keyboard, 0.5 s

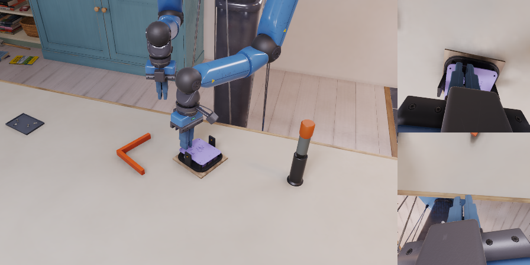R -123 695 1080, 0 100 1, -100 0 5, 8. L -39 758 894, -5 100 -5, 69 7 72, 7. Base. Camera 807, 0 62 78, 100 0 0

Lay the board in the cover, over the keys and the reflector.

L> d3 w2 x2
